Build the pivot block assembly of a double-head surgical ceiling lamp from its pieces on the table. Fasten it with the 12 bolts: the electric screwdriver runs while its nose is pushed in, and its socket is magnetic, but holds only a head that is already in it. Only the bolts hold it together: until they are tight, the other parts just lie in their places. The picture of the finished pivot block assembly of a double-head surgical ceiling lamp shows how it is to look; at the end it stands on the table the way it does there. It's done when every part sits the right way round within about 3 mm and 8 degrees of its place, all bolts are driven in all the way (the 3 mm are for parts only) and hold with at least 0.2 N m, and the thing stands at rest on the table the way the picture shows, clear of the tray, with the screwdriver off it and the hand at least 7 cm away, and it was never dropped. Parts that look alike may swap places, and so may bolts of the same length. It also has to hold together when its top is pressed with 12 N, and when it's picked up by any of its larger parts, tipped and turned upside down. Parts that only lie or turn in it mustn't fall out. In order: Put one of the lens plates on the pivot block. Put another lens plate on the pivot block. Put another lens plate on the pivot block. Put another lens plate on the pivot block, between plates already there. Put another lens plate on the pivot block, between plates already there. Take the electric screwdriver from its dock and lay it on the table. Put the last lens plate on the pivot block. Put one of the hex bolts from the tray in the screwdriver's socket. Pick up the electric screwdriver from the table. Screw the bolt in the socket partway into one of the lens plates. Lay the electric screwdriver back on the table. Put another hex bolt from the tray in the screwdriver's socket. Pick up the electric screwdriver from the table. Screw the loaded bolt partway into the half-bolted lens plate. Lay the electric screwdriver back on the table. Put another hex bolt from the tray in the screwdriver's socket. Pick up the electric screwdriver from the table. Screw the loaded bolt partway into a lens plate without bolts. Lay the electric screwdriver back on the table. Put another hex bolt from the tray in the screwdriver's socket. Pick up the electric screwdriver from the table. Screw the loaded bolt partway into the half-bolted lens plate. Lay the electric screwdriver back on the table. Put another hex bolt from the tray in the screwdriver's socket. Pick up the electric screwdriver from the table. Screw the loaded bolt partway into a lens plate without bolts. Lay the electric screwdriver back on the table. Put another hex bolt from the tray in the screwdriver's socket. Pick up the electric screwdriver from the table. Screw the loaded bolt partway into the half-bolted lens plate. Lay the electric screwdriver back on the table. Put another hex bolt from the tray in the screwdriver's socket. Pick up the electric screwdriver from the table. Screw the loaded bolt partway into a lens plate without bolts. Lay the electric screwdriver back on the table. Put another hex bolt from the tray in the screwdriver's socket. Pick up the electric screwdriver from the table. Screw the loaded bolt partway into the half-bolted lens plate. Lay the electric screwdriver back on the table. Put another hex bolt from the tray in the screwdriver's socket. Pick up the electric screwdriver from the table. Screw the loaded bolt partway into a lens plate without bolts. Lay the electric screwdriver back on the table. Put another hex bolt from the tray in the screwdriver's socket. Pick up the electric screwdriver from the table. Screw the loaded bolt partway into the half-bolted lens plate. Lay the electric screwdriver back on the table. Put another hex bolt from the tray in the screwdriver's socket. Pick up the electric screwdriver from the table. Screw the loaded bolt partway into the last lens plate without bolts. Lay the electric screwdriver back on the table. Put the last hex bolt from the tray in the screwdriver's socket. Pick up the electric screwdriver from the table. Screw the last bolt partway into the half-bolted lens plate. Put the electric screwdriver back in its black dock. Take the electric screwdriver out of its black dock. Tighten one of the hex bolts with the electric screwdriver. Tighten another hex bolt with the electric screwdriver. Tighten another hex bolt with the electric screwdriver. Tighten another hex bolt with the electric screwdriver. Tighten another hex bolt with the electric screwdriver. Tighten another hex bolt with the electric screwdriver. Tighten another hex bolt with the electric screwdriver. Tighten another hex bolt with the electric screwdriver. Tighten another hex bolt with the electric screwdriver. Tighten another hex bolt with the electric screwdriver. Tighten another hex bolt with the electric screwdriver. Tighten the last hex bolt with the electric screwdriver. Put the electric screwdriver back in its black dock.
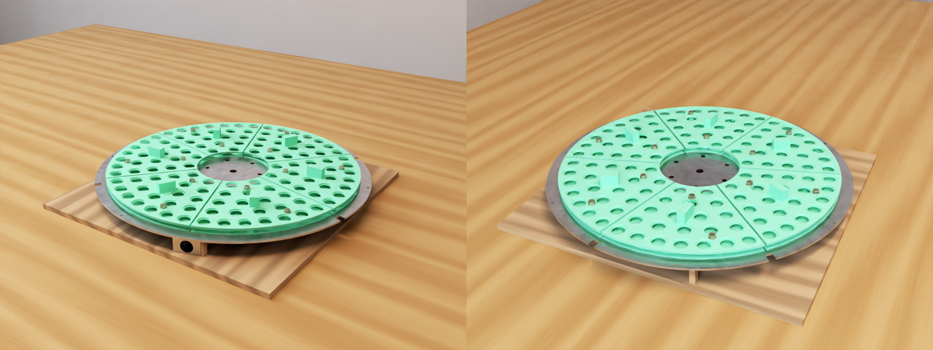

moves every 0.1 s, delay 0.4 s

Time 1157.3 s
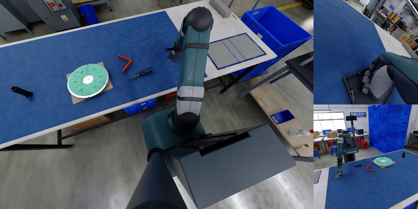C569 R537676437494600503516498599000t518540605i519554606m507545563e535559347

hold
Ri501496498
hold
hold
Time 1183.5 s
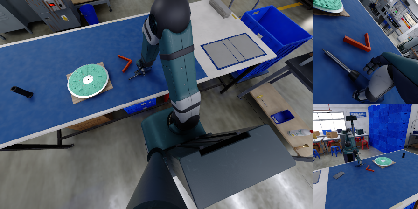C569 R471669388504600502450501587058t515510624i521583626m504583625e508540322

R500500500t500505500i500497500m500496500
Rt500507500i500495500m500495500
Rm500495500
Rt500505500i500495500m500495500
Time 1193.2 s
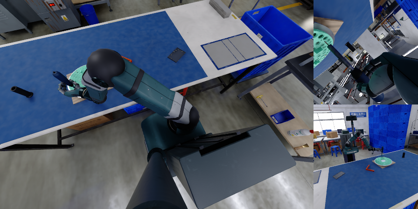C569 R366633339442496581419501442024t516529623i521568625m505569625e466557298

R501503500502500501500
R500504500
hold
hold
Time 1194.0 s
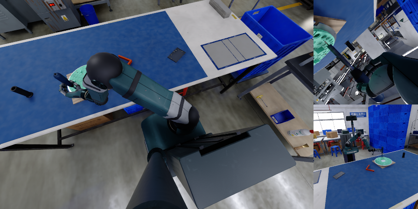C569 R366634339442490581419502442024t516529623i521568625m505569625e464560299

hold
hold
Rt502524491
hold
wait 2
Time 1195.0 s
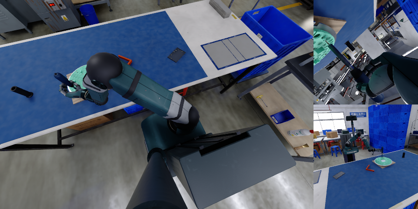C569 R366635339442490581419502442024t517529623i521568625m505568625e464560299

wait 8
R502499501
R503499502
R503499502t500524491
R501499501500500501500
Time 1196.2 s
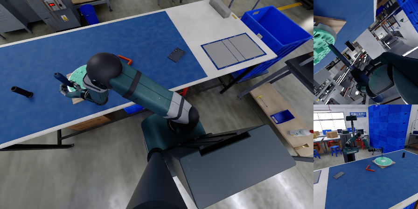C569 R366635339442490581419502442024t517529623i521568625m505568625e464560299

hold
R500500500500500500500
hold
R501499500
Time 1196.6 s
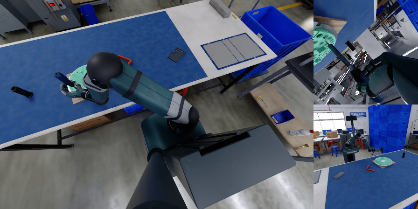C569 R367635339442490581418502442024t517529623i521568625m505568625e465559299

hold
hold
hold
hold
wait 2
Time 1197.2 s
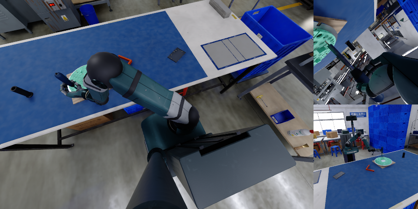C569 R367635339442490581418501442024t516529623i521568625m505568625e464559299

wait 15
R500499499m500491496
R499499499
R499499499
hold
R500499499m500491497
hold
hold
hold
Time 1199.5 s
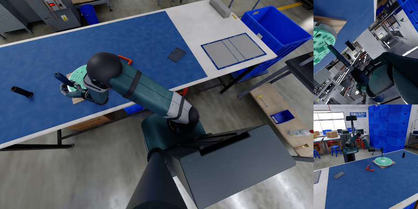C569 R367635339442490581419501442024t516529623i521568625m505568624e464560299

hold
hold
hold
hold
hold
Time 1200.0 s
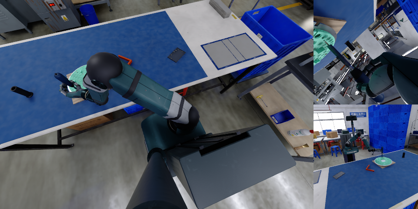C569 R367635339442490581419501442024t516529623i521568625m505568624e464559299

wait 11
Rt500524491
hold
hold
hold
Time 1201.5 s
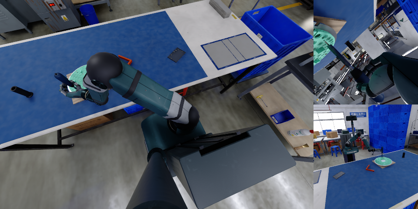C569 R367635339442490581419501442024t516529623i521568625m505568624e464559299

hold
hold
hold
hold
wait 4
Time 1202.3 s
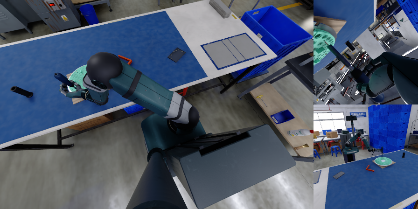C569 R367635339442490581419501442024t516529623i521568625m505568624e464559299

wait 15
R502499499
hold
hold
hold
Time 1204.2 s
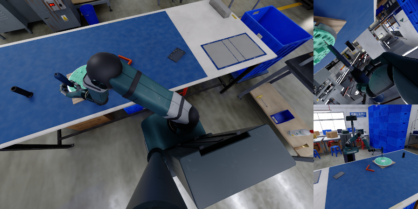C569 R367635339442490581419501442024t516529623i521568625m505568624e464559299

hold
hold
hold
hold
hold
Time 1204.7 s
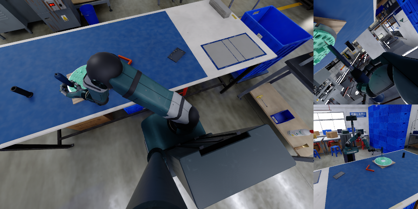C569 R367634338442490581419501442024t516529623i521568625m505568624e464559299

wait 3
R500500500
R500503500
R500504500
hold
R501501499500500500500
hold
hold
Rm500491497
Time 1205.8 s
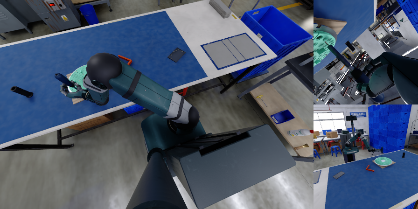C569 R367635339442490581419501442024t516529623i521568625m505568624e464560299

hold
hold
hold
hold
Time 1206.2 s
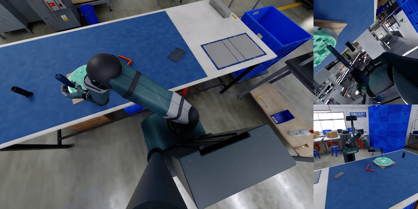C569 R367636338442490581419501442024t516529623i521568625m505569624e464560299

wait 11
Rt502524491
hold
hold
hold
R500499500
R499499500t501524491
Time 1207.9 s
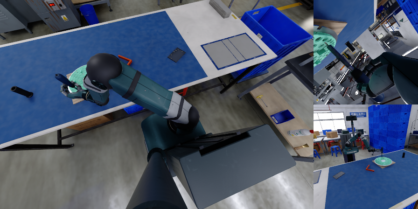C569 R367636338442490581419501442024t516529623i521568625m504569624e464560299

hold
hold
R500500500
hold
hold
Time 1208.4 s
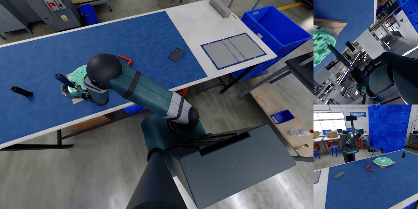C569 R367636338442490581419501442024t516529623i521568625m504568624e464560299

hold
hold
hold
hold
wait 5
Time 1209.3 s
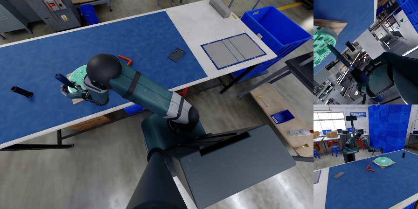C569 R367636338442490581419501442024t516529623i521568625m504568624e464561299

hold
hold
hold
hold
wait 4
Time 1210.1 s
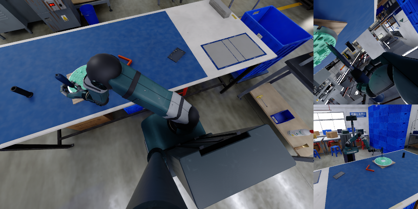C569 R367636338442490581419501442024t516529623i521568625m504568624e464561299

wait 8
R501498500
R502498500
hold
hold
hold
hold
hold
hold
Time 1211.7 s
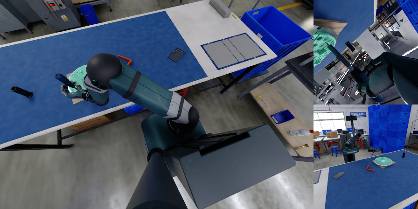C569 R367636338442490581419501442024t516529623i521568625m504568624e464560299

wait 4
R500500500
R500503500
R500505500
R500504500e501505500
hold
Rt501524491
hold
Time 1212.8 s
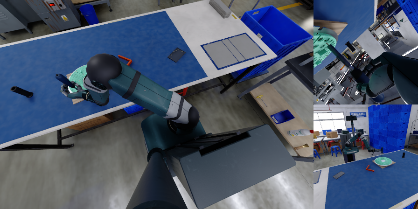C569 R367637338442490581419501442024t516529623i521568625m504568624e463561299

hold
hold
hold
hold
hold
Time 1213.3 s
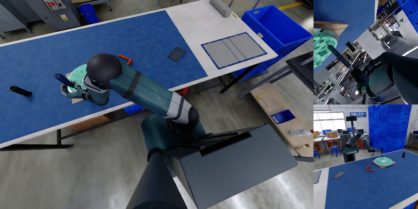C569 R367636338442489581419501442024t515529623i521568625m504569624e464560299

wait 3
R501501500
R501504500
R500507501e500507500
R500507501t502524491
hold
hold
R500504500
Rt503524491
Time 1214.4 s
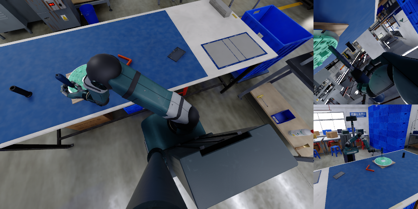C569 R367636339442489581419501442024t515529623i520568625m504569624e463561299

hold
hold
hold
hold
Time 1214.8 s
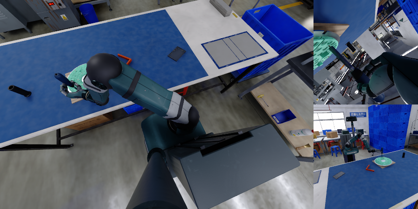C569 R367635339442489581419501442024t515530623i520568625m504569624e463560299

hold
hold
hold
Rt504524491
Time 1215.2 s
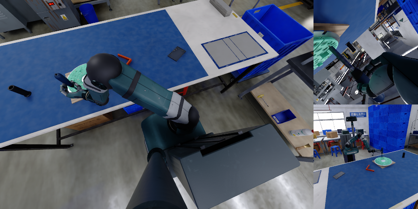C569 R367635339442489581419501442024t515530623i520568625m504569624e463560299

hold
hold
hold
hold
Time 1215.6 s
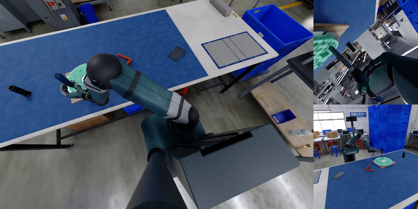C569 R367635339442489581419501442024t515530623i520568625m504569624e463560299

hold
hold
hold
hold
